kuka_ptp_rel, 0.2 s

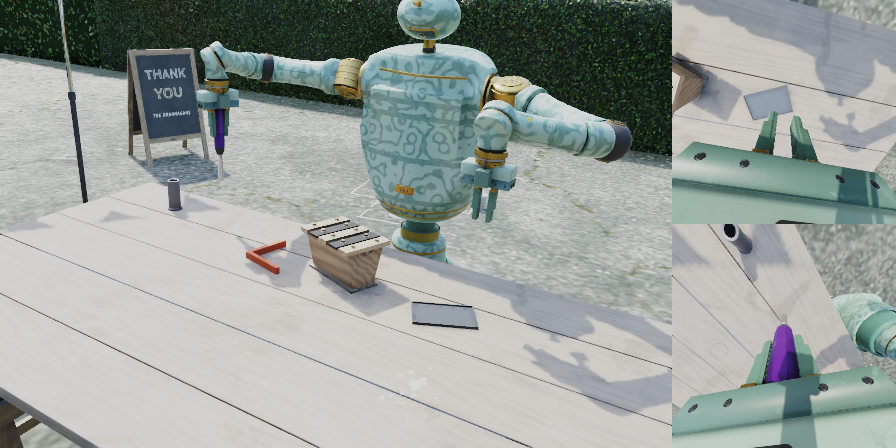R joints 126 91 -108 106 137 -125 -10, 373 -507 290, 0 1 -100, -93 37 0, 28. L joints 79 65 -66 118 129 -124 94, 418 311 239, 0 0 -100, 1 100 0, 20. Torso joints 323. Base. Camera 1628 649 692, -80 -47 -38, -52 85 4

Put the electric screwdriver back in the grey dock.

R: PTP_REL {A1 -1.01, A2 0.54, A3 1.41, A4 -7.78, A5 -1.06, A6 -0.97, A7 -7.85}
R: GRIP(0.0)
L: GRIP(20.1)
